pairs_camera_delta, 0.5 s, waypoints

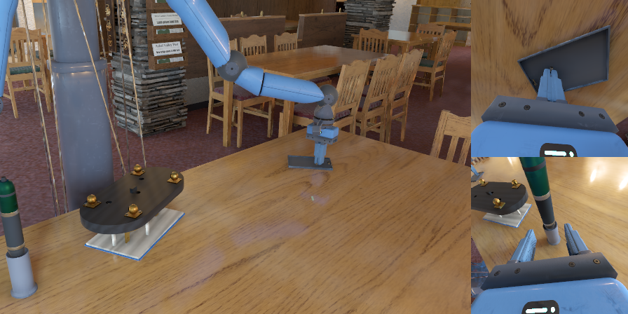R -465 142 779, 86 44 26, 9 38 -92, 58. L 287 10 1461, -3 93 37, -81 -24 53, 2. Base. Camera 573, 3 -92 -38

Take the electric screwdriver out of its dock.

R: position x=+25 y=+7 z=+5 | L: position x=+0 y=+2 z=+1 rotation rx=-0.1 ry=+0.0 rz=+0.1 grip=-2 | base forward=+0 left=+0 turn_left=+0.0
